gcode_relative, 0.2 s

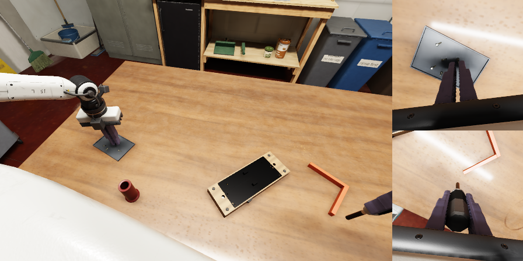R 410 -305 195, 0 0 -100, 51 -86 0, 30. L 400 492 34, 0 0 -100, 46 -89 0, 7. Base. Head 23 50. Camera 141 30 599, 59 25 -77, 39 -92 0

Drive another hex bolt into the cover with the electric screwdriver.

T1 G91 G1 X0.0 Y0.0 Z0.0 A0.0 B0.0 C0.0 S20.0
T2 G91 G1 X-1.0 Y0.0 Z-2.6 A0.0 B0.0 C0.0 S8.5
